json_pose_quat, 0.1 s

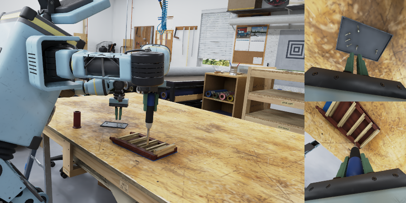R 398 -349 215, -1 0 -100, 87 -49 0, 32. L 576 125 39, 1 1 -100, -71 70 0, 10. Base. Camera -310 -1119 447, 67 72 -19, 74 -67 6
{"right": {"position": [0.398, -0.349, 0.215], "rotation": [0.000, -0.864, -0.504, 0.003], "gripper": 0.032}, "left": {"position": [0.576, 0.125, 0.039], "rotation": [0.003, -0.384, 0.923, 0.001], "gripper": 0.010}, "base": [0.000, 0.000, 0.000]}

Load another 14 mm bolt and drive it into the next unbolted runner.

{"right": {"position": [0.398, -0.349, 0.217], "rotation": [0.001, -0.864, -0.504, 0.003], "gripper": 0.000}, "left": {"position": [0.574, 0.122, 0.036]}}
